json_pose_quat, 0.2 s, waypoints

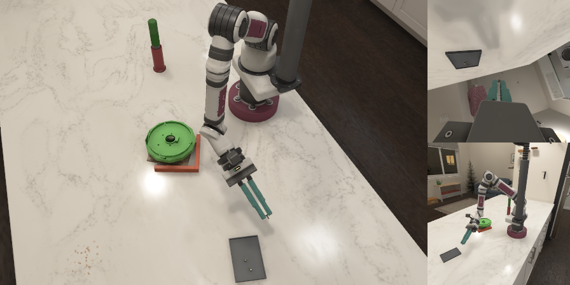R 187 421 99, -19 88 -43, -94 -4 34, 6. Camera 464 763 943, -23 -56 -80, -92 39 -1
{"arm": {"position": [0.187, 0.421, 0.099], "rotation": [0.249, -0.543, 0.646, 0.475], "gripper": 0.006}}

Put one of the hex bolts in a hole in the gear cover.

{"arm": {"position": [0.168, 0.396, 0.107], "rotation": [0.170, -0.571, 0.637, 0.489], "gripper": 0.005}}
